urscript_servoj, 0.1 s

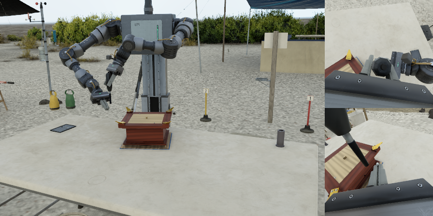R joints 52 45 -102 97 11 -14 -117, 560 -162 205, 62 61 -50, 70 -71 0, 2. L joints 71 -4 -75 82 -69 -42 115, 556 -148 351, 42 -39 -82, -68 -73 0, 31. Torso joints 935. Base. Camera 2355 507 698, -95 -18 -26, -18 98 -2
servoj([0.9064, 0.7922, -1.7730, 1.6939, 0.1956, -0.2424, -2.0452]) # right
rq_move(251) # right
servoj([1.2321, -0.0766, -1.3136, 1.4341, -1.2104, -0.7298, 2.0099]) # left
rq_move(182) # left
set_torso([0.935])
set_base([0.000, 0.000, 0.0000])

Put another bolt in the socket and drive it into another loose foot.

servoj([0.9065, 0.7920, -1.7731, 1.6954, 0.1956, -0.2440, -2.0459]) # right
rq_move(255) # right
servoj([1.2470, -0.1216, -1.3135, 1.3352, -1.1798, -0.7463, 2.0041]) # left
rq_move(254) # left
set_base([0.000, 0.000, -0.0001])
